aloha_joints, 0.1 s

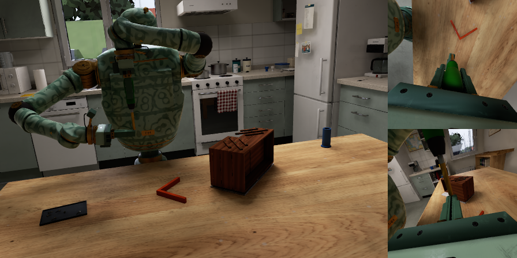R joints 61 54 -76 107 -32 44 -111, 432 -64 241, 0 100 -9, 100 0 0, 2. L joints 115 2 -82 82 -118 125 -51, 432 -53 383, 0 -1 -100, 100 0 0, 34. Torso joints 318. Base. Camera 1479 -29 538, -94 18 -28, 20 98 -7
[2.001, 0.036, -1.432, 1.432, -2.055, 2.174, -0.889, 0.31, 1.073, 0.945, -1.334, 1.867, -0.554, 0.760, -1.929, 0.02, 0.318, 0.000, 0.000, 0.000]

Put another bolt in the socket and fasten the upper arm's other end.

[1.994, 0.039, -1.432, 1.443, -2.058, 2.169, -0.880, 0.22, 1.069, 0.945, -1.328, 1.868, -0.548, 0.762, -1.934, 0.00, 0.318, 0.000, 0.000, 0.000]
